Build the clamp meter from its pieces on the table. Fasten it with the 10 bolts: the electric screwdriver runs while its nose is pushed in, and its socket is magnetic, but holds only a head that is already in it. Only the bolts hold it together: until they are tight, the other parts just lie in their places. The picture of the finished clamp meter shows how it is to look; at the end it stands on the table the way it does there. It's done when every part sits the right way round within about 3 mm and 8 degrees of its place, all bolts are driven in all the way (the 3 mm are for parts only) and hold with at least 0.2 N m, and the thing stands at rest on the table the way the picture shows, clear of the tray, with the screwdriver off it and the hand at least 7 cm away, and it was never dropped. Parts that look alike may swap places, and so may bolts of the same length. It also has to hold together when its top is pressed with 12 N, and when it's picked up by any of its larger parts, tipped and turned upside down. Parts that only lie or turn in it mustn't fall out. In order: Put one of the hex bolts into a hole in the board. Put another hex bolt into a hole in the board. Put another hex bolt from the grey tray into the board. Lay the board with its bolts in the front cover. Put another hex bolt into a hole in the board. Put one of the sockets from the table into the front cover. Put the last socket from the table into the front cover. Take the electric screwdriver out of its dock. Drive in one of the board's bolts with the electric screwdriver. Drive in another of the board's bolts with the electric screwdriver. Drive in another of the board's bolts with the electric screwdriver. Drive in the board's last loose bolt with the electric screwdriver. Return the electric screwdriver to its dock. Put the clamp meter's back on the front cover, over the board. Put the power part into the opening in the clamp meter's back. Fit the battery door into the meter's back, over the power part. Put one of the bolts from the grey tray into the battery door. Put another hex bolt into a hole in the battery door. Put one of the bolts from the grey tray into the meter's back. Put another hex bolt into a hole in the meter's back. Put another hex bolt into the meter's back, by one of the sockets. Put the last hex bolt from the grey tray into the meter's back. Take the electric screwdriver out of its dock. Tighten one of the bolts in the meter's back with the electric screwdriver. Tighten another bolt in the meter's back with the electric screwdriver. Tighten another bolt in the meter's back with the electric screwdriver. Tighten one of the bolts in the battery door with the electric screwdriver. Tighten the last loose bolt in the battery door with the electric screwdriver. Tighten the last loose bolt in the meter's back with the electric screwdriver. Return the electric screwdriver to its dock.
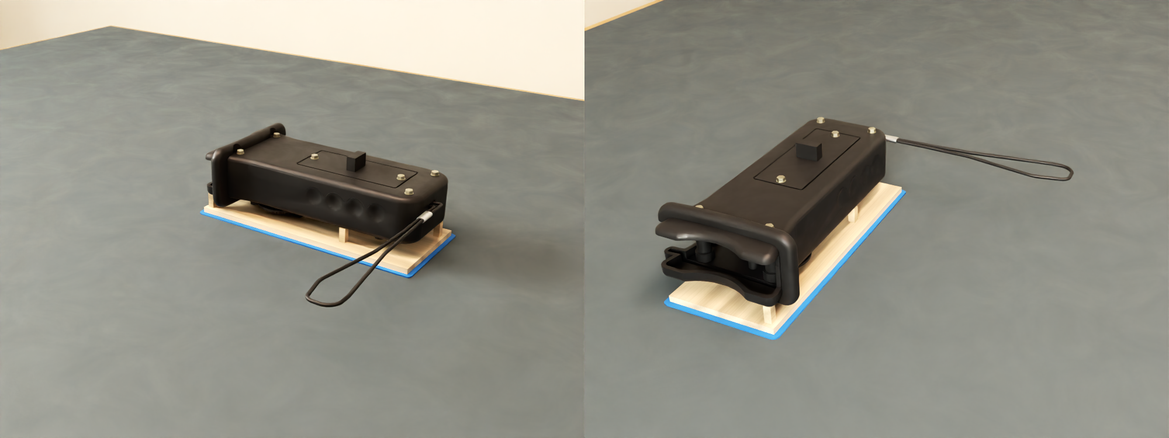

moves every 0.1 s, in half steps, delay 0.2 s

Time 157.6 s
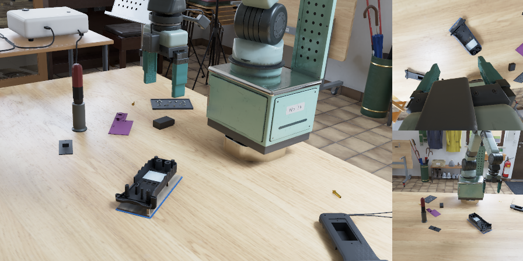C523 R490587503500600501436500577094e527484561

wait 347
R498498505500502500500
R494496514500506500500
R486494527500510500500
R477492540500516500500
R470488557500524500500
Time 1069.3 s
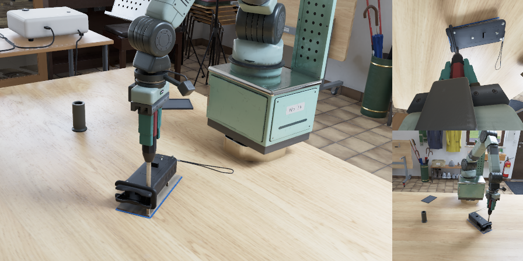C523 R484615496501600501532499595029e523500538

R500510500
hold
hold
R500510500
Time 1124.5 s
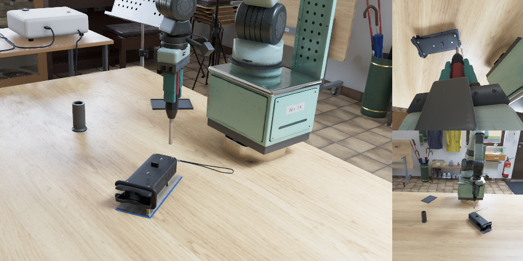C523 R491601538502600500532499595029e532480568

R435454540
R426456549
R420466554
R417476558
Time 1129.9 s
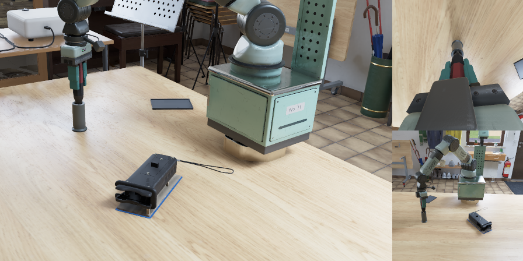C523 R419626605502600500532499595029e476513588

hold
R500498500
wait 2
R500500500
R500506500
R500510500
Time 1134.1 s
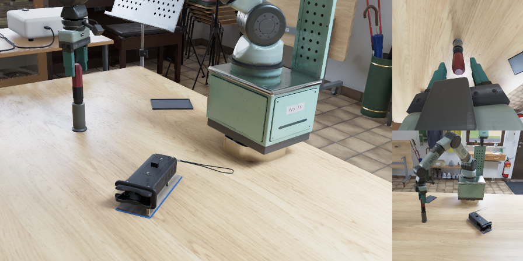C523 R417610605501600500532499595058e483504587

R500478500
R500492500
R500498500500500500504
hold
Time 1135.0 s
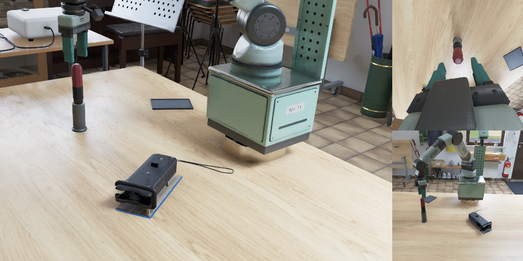C523 R418603605501600500532499595062e485502587

R500500500500500500507
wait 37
R503496501
R504490503
R511484508
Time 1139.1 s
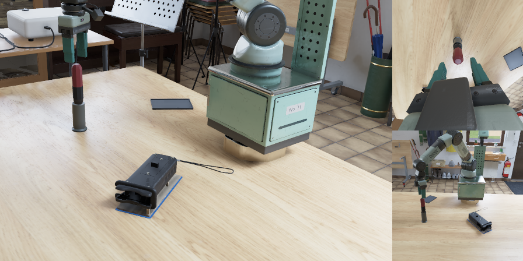C523 R418603605501600500532499595059e485502587

R520482519
R534482533
R546484544
R552486553
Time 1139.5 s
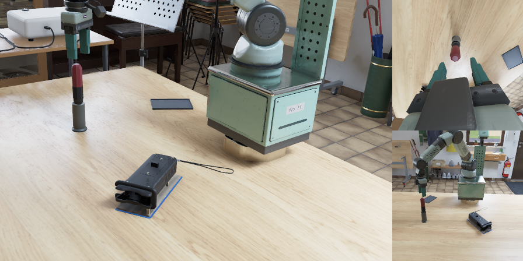C523 R421600608501600500532499595059e489498589

R559488558
R556490557
R548492548
R535496536
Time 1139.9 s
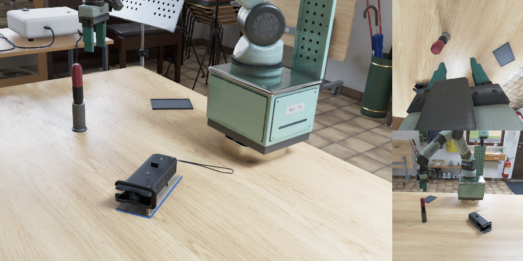C523 R433597620501600500532500595059e496492595

R525496524
R515498513
hold
R501500502
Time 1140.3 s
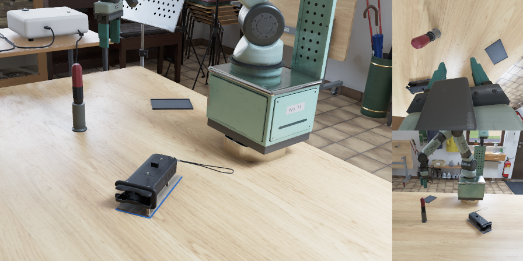C523 R440596626501600500532500595059e500489597

hold
hold
hold
hold
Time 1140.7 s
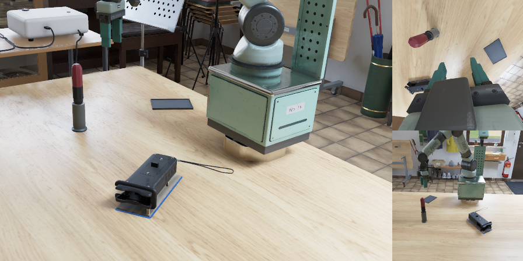C523 R441596627501600500532499595059e500489597

hold
hold
hold
hold
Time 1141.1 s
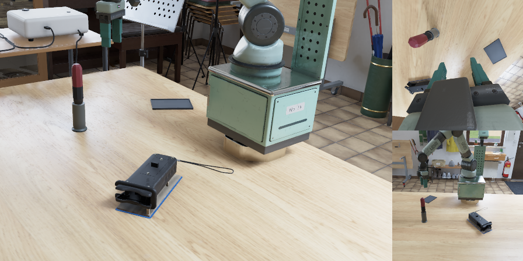C523 R441596627501600500532499595059e500489597

hold
hold
hold
hold
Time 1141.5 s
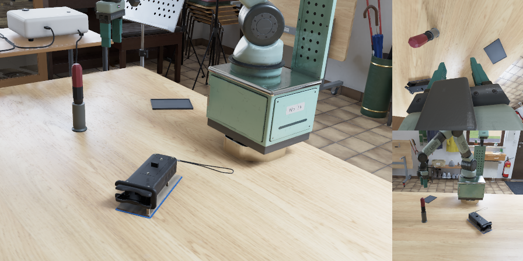C523 R441596627501600500532499595059e500489597

done
